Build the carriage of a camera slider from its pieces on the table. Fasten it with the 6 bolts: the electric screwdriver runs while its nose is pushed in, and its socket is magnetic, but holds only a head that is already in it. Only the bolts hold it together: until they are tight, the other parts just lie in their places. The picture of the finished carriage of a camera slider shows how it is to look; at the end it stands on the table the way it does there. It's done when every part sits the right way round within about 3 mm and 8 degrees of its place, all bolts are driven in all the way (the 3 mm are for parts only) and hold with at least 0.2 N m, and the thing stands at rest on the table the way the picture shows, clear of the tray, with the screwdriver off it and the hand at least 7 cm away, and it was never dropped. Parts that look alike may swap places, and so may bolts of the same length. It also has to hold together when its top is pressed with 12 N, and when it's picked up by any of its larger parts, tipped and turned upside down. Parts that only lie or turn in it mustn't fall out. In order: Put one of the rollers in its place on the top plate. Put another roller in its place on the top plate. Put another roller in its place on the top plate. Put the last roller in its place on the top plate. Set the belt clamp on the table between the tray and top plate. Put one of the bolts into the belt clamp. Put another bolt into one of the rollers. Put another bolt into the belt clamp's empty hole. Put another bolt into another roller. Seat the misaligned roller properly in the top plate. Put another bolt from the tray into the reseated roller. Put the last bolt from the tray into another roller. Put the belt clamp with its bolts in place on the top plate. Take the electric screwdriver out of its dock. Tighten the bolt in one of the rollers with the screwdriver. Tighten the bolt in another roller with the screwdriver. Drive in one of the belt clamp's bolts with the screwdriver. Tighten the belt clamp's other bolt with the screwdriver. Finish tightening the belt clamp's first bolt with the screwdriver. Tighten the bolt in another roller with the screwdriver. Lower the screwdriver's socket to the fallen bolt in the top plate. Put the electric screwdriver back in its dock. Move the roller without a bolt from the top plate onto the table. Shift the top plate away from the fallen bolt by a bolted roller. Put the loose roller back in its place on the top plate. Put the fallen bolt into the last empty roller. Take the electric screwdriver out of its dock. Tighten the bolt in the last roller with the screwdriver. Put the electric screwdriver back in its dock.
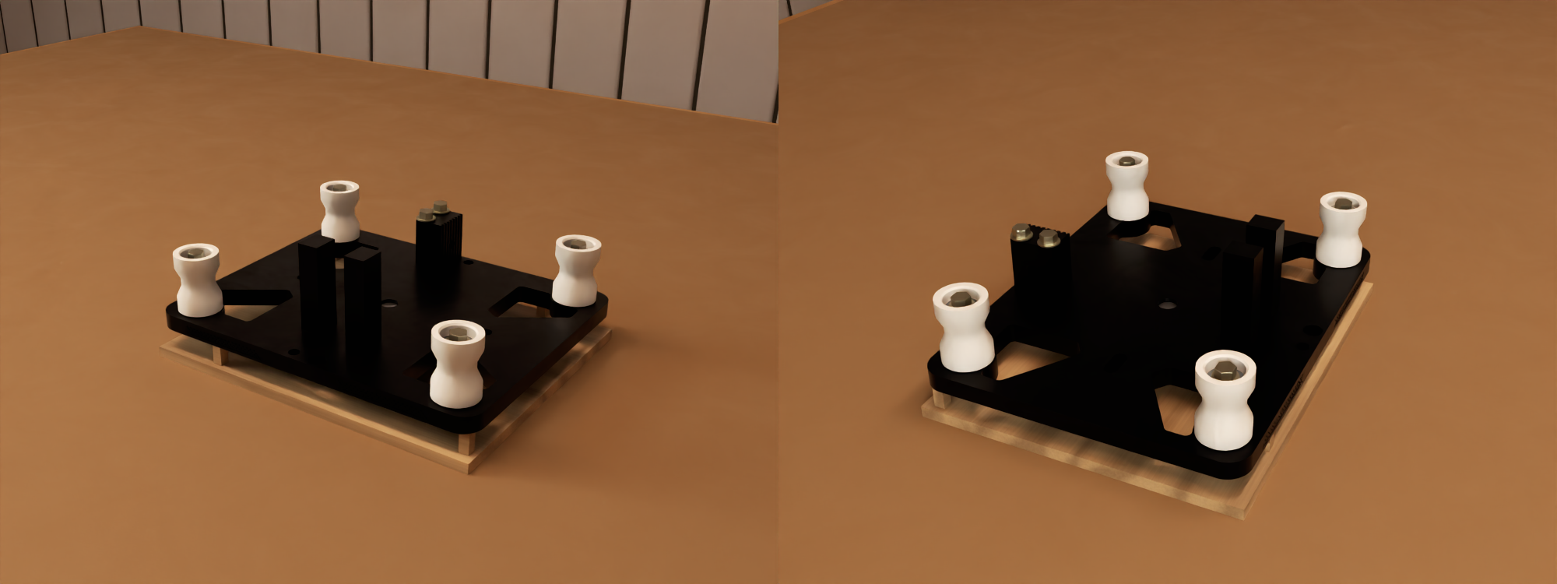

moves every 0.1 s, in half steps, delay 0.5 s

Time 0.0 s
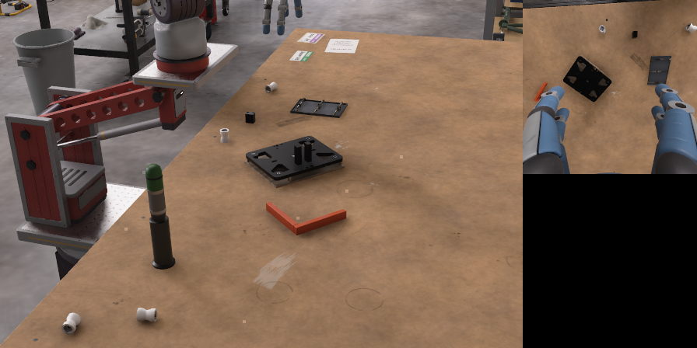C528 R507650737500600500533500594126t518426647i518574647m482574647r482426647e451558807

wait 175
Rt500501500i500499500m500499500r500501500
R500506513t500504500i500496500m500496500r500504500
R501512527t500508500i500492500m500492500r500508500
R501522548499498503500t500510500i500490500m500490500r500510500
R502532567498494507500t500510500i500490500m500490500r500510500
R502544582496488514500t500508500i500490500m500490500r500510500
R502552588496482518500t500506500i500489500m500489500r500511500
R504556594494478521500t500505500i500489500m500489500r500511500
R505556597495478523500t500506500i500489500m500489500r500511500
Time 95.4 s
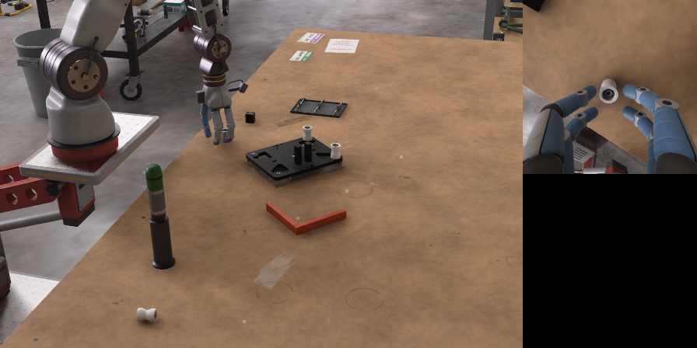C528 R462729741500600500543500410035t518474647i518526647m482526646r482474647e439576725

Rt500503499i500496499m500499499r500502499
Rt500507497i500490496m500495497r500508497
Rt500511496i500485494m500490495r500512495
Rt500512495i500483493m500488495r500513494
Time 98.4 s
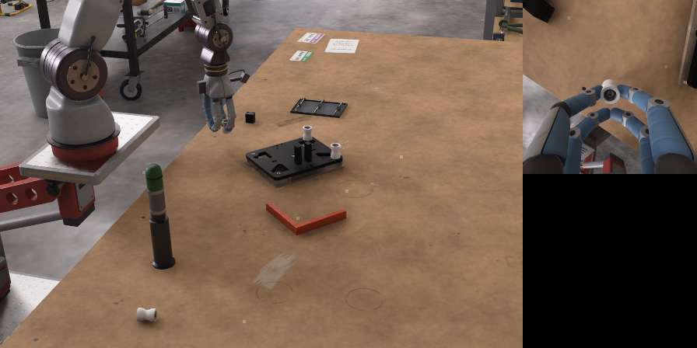C528 R465718736500600500543500410014t518486646i518516646m482506643r482494643e432569717

R543508433
R531522449497500499500
R519530468
R508530487
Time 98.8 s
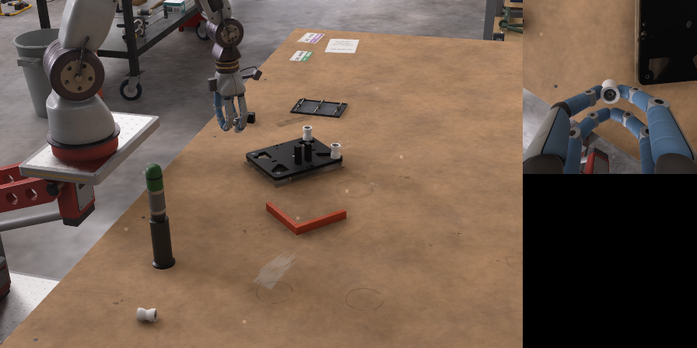C528 R475713718501600498543498410014t518486646i518516646m482506643r482494643e433566705

R501522496
hold
R498502501
hold
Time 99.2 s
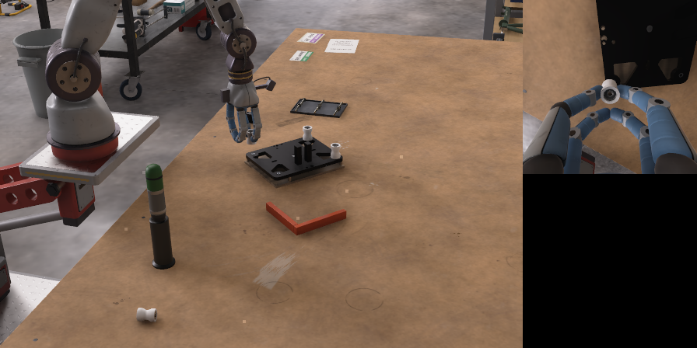C528 R482717707501600498543497410014t518486646i518516646m482506643r482494643e440569700

hold
hold
hold
hold
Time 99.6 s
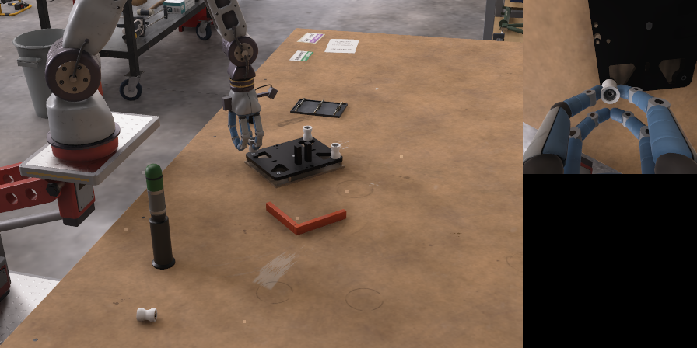C528 R482720706501600497543497410014t518486646i518516646m482506643r482494643e442571700

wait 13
R500504500
R498510501
R498514501498500501500
R500510500
R502506499
hold
R499502498
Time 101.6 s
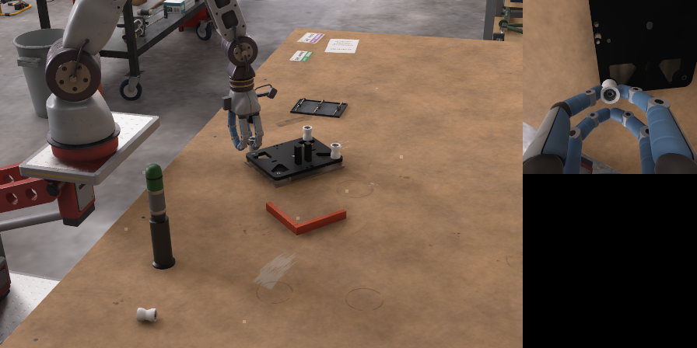C528 R482720706501600497543497410014t518486646i518516646m482506643r482494643e443571700

hold
hold
hold
hold
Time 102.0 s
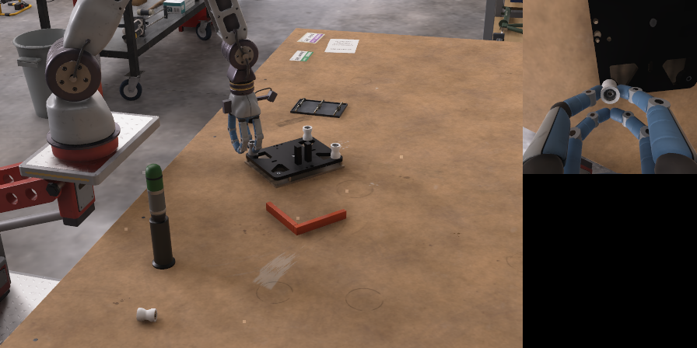C528 R482722706501600496543496410014t518486646i518516646m482506643r482494643e445572701

hold
hold
hold
hold
Ri500485495
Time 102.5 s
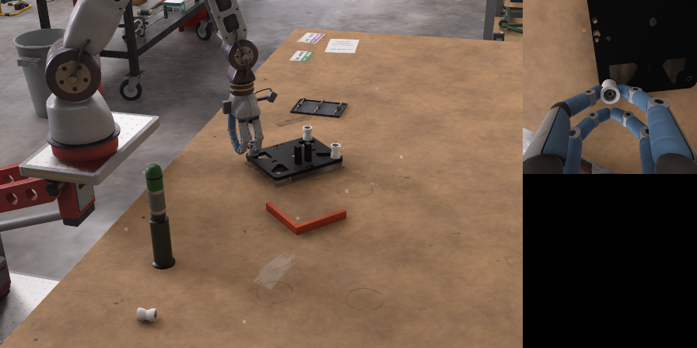C528 R482722706501600496543496410014t518486646i518516646m482506643r482494643e445572701

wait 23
Rt500506498i500492497m500498499r500503499
Rt500501500i500499500m500499500r500501500
Rt500499500i500501500m500501500r500499500
hold
Rt500499500i500501500m500501500r500499500
Rt500499500i500501500m500501500r500498500
Rt500495500i500505500m500505501r500494501
Rt500491500i500508500m500512502r500487502
Rt500491500i500509500m500515503r500485503
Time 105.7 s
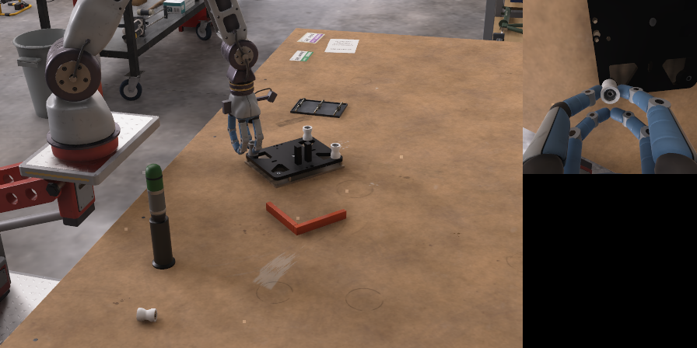C528 R482722706501600496543496410017t518484647i518518647m482508643r482493643e445572701

Ri500505500m500513502r500487502
Rm500509502
Rr500495501
R500490500
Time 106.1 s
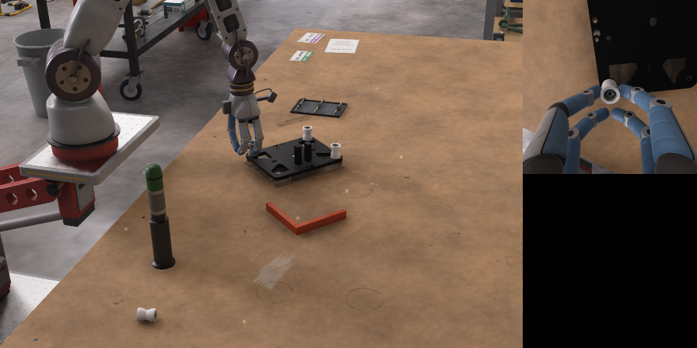C528 R482722706501600496543496410026t518479647i518521647m482512644r482488644e445572701

R498474501
R500462487501502497500
R504456463501510497500
R509462432504516499500
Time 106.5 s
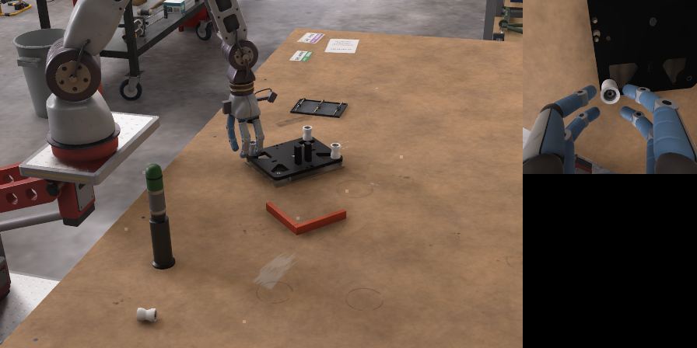C528 R482722706501600496543496410037t518474647i518526647m482525646r482475646e445572701

R514476409505520503500
R519492392508520506500
R522498385511518507500
R520500384515516508500
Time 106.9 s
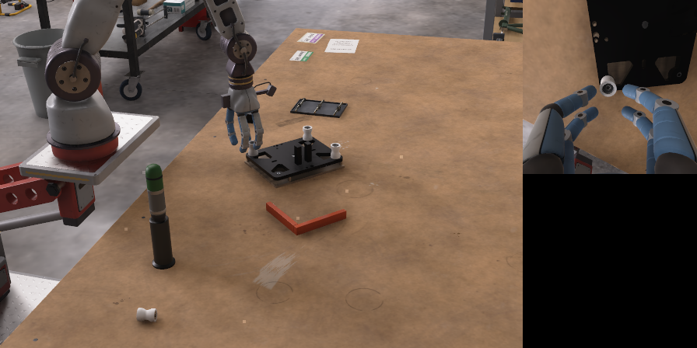C528 R482716703502600497540496408037t518474647i518526647m482526647r482474647e438568698

R517500389516514505500
R514498392519514500500
R513498394522514497500
R510498391523512492500
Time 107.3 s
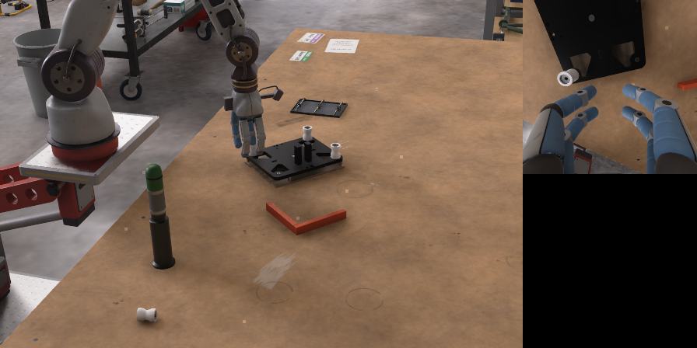C528 R485712682499600503527503404037t518474647i518526647m482526647r482474647e438568684

R503502389523512488500
R493504386522512484500
R491508387521512480500
R486506389520510477500
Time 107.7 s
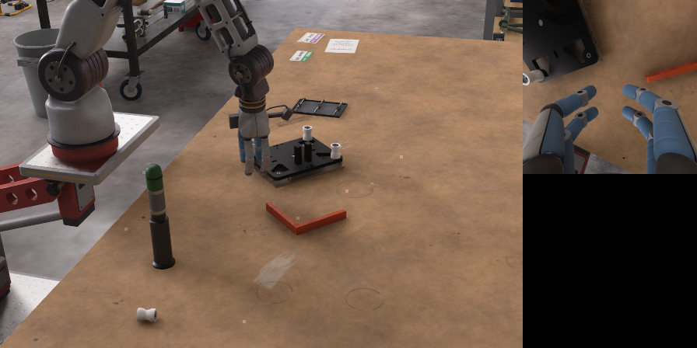C528 R488712659499598517517517403037t518474647i518526647m482526647r482474647e440571667

R475504388518512473500
R465502389517512469500
R462502393514512466500
R461500397509512465500
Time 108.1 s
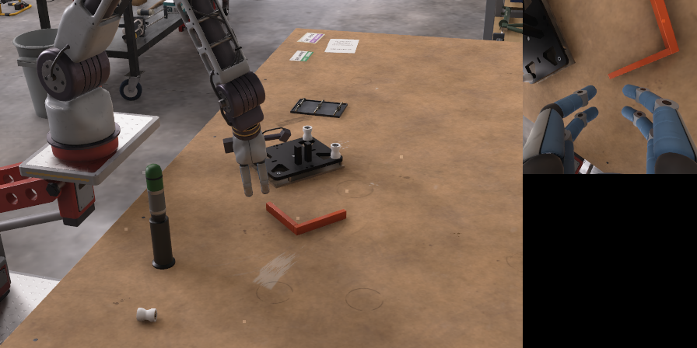C528 R488713637511594533512532406037t518474647i518526647m482526647r482474647e438576649

R460500401505514465500
R457502409502516463500
R451504417501516464500
R446502421497516465500
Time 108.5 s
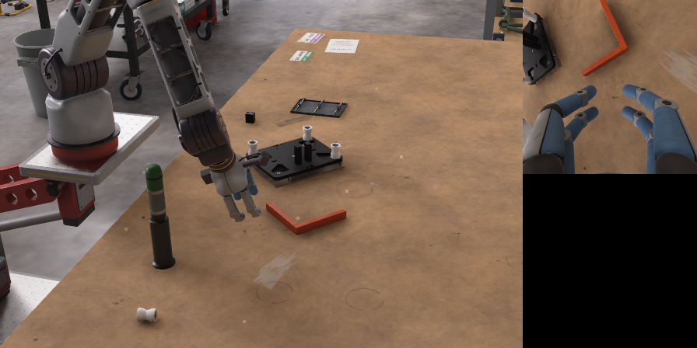C528 R482713614533584543512541410037t518474647i518526647m482526647r482474647e429583630

R445500424492516465500
R444500428490518465500
R445502430487518468500
R444502434485518469500
